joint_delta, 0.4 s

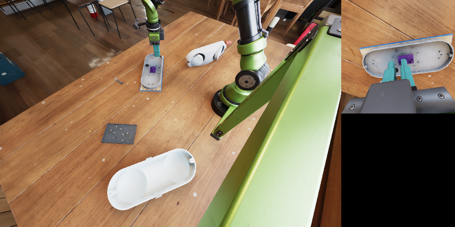R joints 2 32 9 87 -28 72 129, 472 32 120, 0 -3 -100, -64 76 -2, 15. Camera 21 451 527, 30 -36 -88, -77 -64 0

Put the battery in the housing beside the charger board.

R601419494577487491388539
